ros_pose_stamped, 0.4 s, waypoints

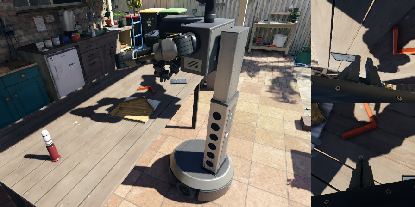R 421 -90 106, 37 41 -83, 74 -67 1, 2. L 393 9 135, 25 -53 -81, 91 42 0, 13. Base. Camera -474 1141 767, 56 -65 -51, -78 -63 -4
right_pose: {position: {x: 0.4210, y: -0.0898, z: 0.1060}, orientation: {x: -0.874, y: -0.390, z: -0.265, w: 0.115}}
right_gripper: {position: 0.0017}
left_pose: {position: {x: 0.3934, y: 0.0091, z: 0.1346}, orientation: {x: 0.511, y: 0.802, z: -0.166, w: 0.259}}
left_gripper: {position: 0.0132}
base: {forward: 0.0000, left: 0.0000, turn_left: 0.000}

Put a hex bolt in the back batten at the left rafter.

right_pose: {position: {x: 0.4181, y: -0.0527, z: 0.1119}, orientation: {x: -0.679, y: -0.634, z: -0.267, w: 0.256}}
right_gripper: {position: 0.0003}
left_pose: {position: {x: 0.3933, y: 0.0092, z: 0.1348}, orientation: {x: 0.512, y: 0.802, z: -0.166, w: 0.260}}
